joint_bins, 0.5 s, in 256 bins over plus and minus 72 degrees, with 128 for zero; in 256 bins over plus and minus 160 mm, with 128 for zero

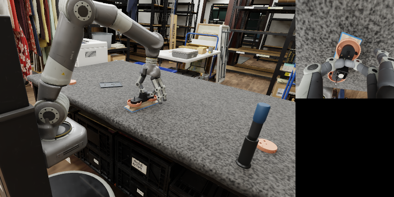R joints 36 13 23 101 -32 86 47, 512 -142 53, -10 -1 -100, 13 -99 -1, 0, tips 0 -11 158, 30 94 176, 0 8 160, -30 94 176. Torso joints 454. Base. Camera -236 -680 427, 75 53 -40, 60 -80 7

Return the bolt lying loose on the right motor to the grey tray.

127 126 129 129 128 130 129 0 128 128 128 128 128 128 128 128 128 128 128 128 128 128 128 128
